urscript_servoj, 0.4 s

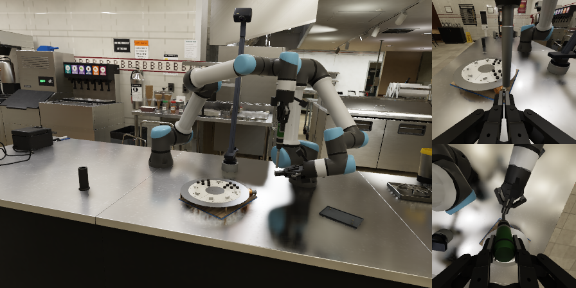R joints 57 35 44 79 91 -44, 342 264 349, 1 -1 -100, 98 21 1, 30. L joints -41 -1 139 70 49 15, 347 283 137, -9 -95 -30, -100 9 0, 2. Camera 1476 230 532, -95 -21 -25, -23 97 5
servoj([1.0033, 0.6069, 0.7677, 1.3800, 1.5855, -0.7763]) # right
rq_move(166) # right
servoj([-0.7201, -0.0253, 2.4219, 1.2268, 0.8504, 0.2695]) # left
rq_move(250) # left

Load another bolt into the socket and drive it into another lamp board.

servoj([0.9997, 0.5989, 0.7888, 1.3942, 1.5838, -0.7797]) # right
rq_move(255) # right
servoj([-0.7197, -0.0258, 2.4218, 1.2270, 0.8503, 0.2706]) # left
rq_move(255) # left
